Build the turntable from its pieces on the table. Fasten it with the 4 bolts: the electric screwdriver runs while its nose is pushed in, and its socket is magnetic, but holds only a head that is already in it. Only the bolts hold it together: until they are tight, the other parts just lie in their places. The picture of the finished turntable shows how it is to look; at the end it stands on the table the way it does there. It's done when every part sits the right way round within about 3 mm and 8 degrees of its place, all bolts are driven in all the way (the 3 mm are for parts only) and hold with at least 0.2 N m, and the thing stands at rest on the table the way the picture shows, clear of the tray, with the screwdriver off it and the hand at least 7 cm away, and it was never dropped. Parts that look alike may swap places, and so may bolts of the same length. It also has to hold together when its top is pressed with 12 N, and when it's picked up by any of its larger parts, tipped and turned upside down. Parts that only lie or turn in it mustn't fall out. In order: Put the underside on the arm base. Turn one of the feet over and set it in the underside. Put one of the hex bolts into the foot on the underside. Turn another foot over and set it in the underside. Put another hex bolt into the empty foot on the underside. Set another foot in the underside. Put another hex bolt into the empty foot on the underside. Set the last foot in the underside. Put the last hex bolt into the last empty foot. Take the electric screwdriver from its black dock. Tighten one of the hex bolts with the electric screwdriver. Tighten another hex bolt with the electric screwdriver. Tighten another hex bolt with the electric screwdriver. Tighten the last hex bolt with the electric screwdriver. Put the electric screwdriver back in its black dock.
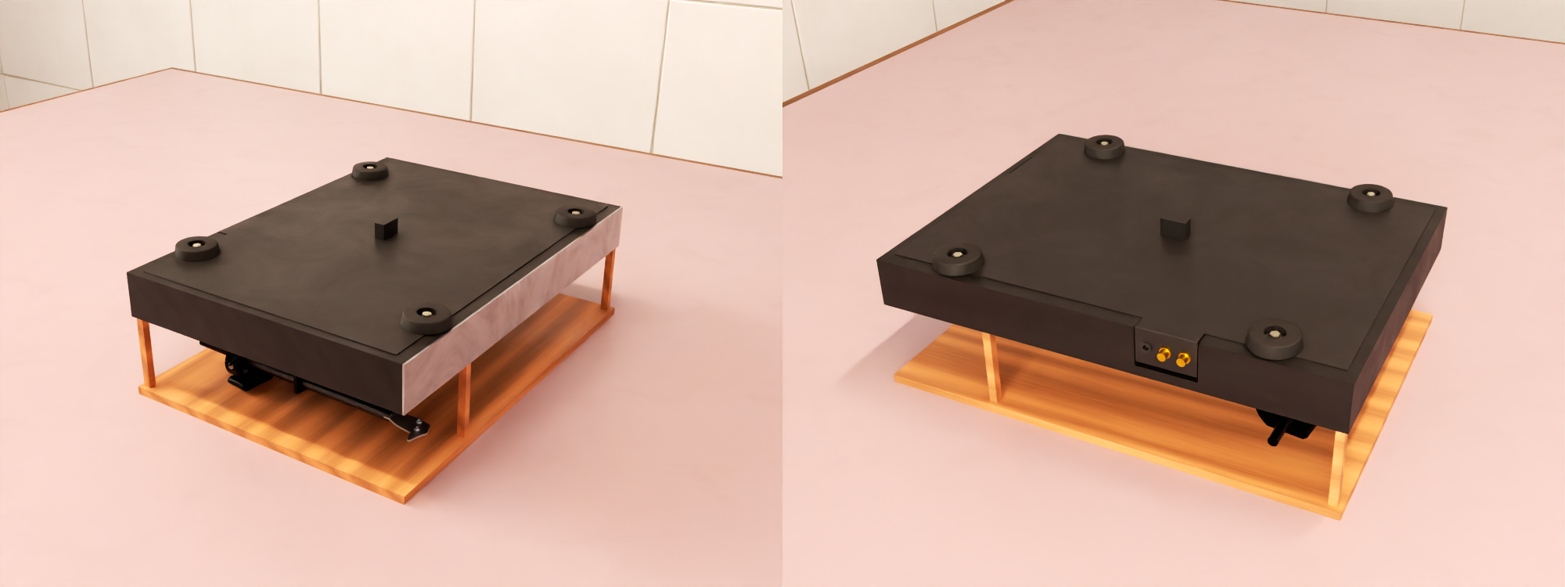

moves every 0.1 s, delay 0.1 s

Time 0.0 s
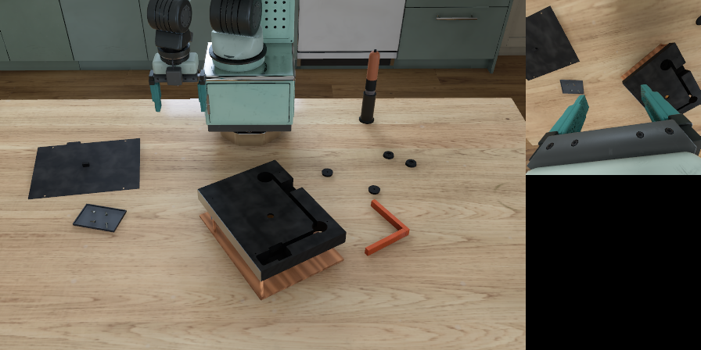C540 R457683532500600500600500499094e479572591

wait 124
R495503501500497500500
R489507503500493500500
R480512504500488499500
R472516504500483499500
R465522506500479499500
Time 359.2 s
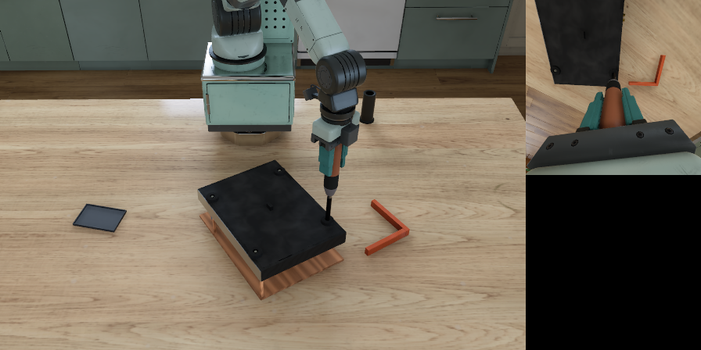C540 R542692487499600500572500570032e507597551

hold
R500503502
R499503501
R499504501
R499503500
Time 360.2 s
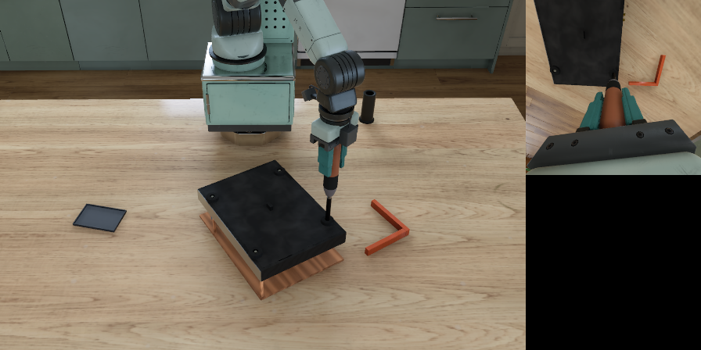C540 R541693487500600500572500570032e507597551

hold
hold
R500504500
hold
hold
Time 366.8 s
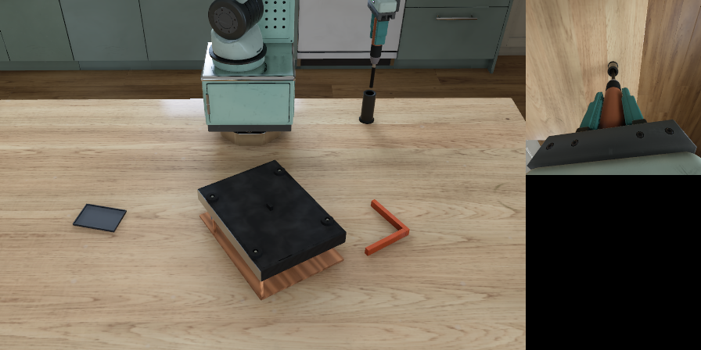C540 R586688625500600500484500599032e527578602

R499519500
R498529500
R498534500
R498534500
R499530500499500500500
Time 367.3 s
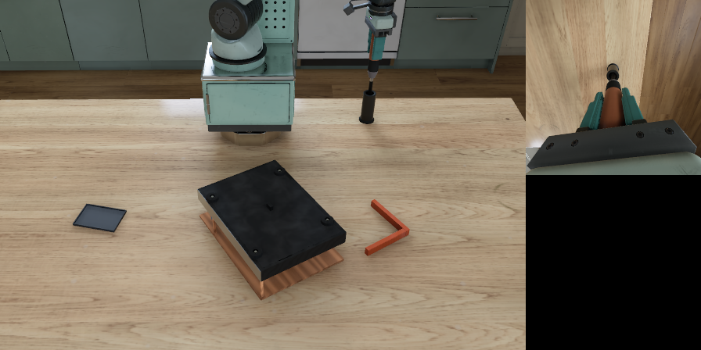C540 R586701625500600500484500599032e534583601

R500522500
R499517499
R499513499
R499510500
R500505500
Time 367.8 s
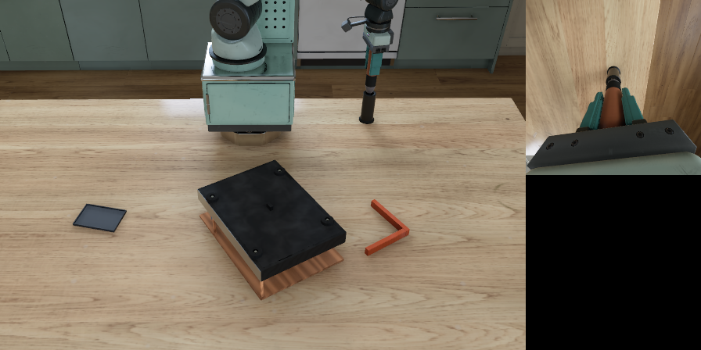C540 R585712625500600499484501599032e542588602

hold
hold
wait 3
R500500500
R500502500
R500503500
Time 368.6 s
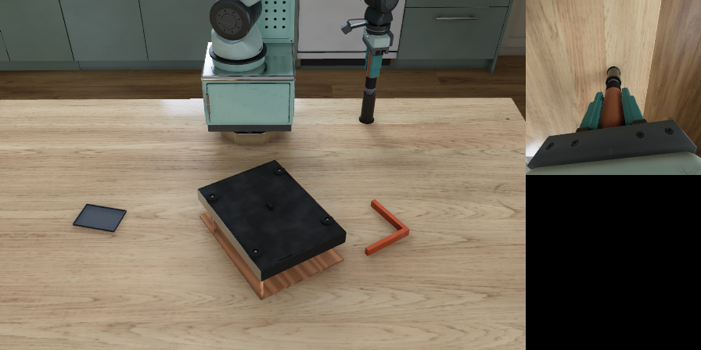C540 R585714624500600499484501599032e544589602

R500502500
R501501500
R500501500
hold
R500500500
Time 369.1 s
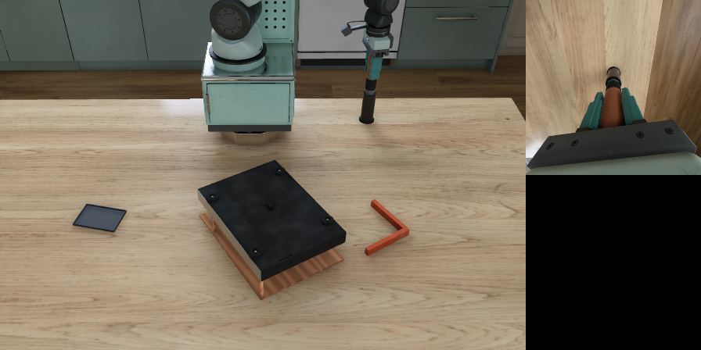C540 R586715624500600499484501599032e545590602

R500501500
hold
R500501500
R499502500500500500520
R500500500
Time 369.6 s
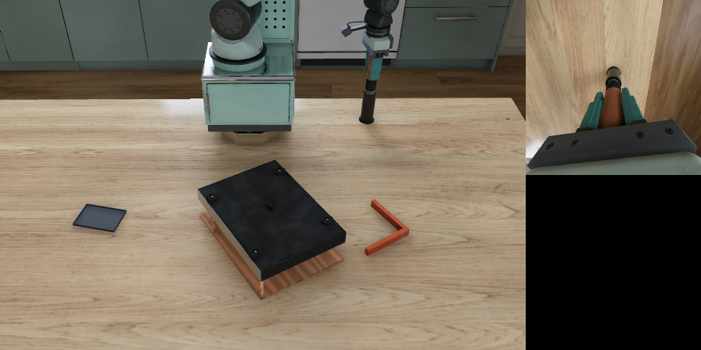C540 R586716624500600499484501599032e545590602

hold
hold
hold
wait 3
R500493500
R500484501
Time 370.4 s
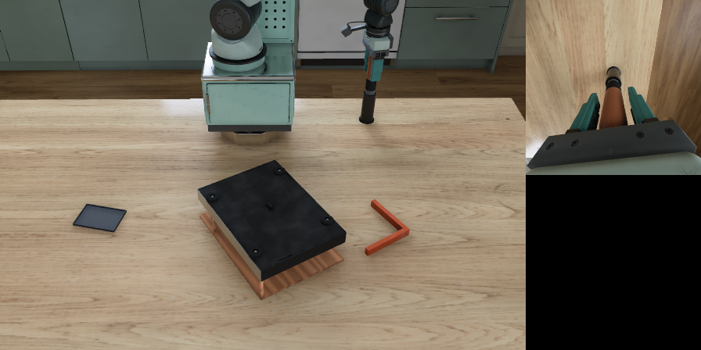C540 R586715624500600499484501599052e545590602

R499473501
R498465501
R498462501e474484495
R500462501
R500470500
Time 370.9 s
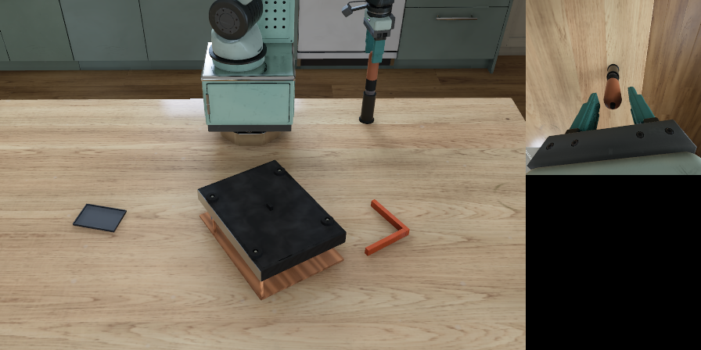C540 R585699625500600499484501599052e535583601

R500480500
R500490500
R501496500
hold
R500500500
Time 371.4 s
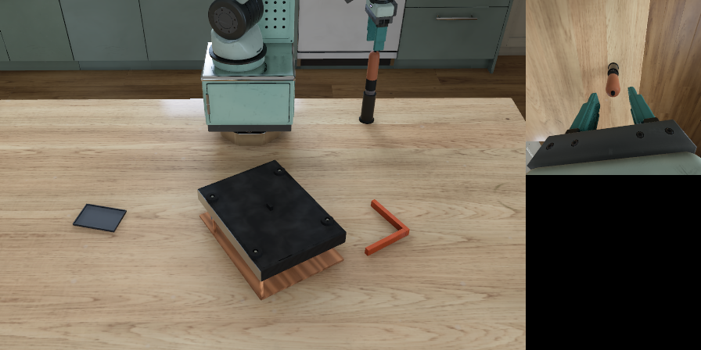C540 R585691625500600499484501599052e528579601

hold
hold
hold
hold
hold
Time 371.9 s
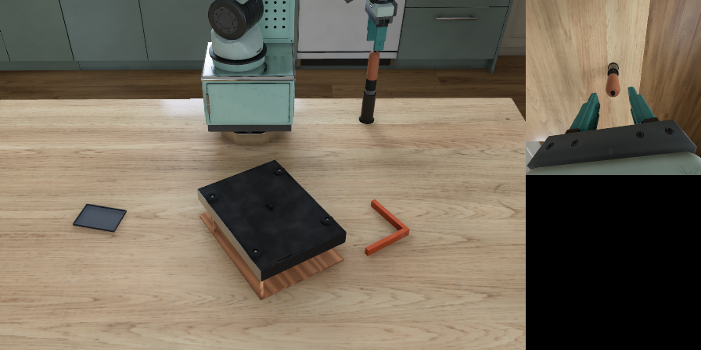C540 R585691625500600499484501599052e528579601

hold
hold
hold
hold
hold
